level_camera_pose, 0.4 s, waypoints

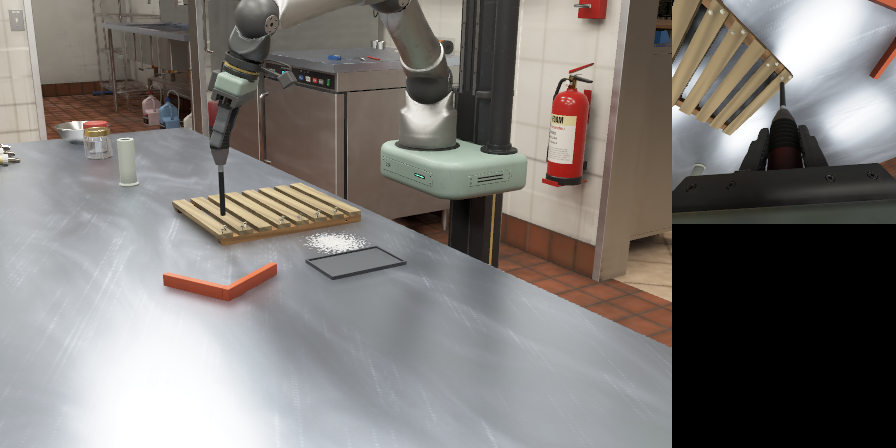R -210 256 1342, -33 94 5, -17 -1 -99, 35. Base. Camera 455, 0 30 95, 100 0 0
R448564586467594505483499401035 B500500500

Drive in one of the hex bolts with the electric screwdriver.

R448565586466594505483499401025
